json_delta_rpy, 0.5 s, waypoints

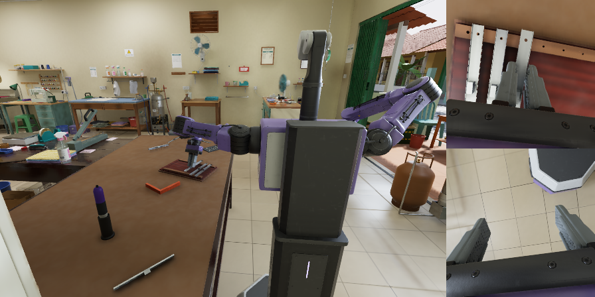R 372 -330 176, -43 0 -90, 0 100 0, 94. L 431 548 56, -39 14 -91, 35 94 0, 16. Base. Camera -757 224 581, 94 10 -33, 11 -99 0

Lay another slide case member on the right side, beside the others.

{"right": {"position": {"x": -0.2, "y": 0.0, "z": 0.1}}, "left": {"position": {"x": 0.0, "y": -2.6, "z": -17.4}, "rotation": {"roll": -0.1, "pitch": -0.2, "yaw": 0.0}, "grip": 0.00}, "base": {"forward": -0.1, "left": 0.0, "turn_left": 0.0}}
